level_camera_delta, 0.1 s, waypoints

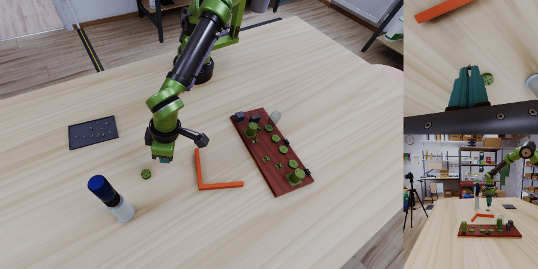R -67 518 272, -8 100 0, -5 0 -100, 5. Camera 588, 6 83 56, 100 -7 0

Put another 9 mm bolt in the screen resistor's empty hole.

R510494506500482500501
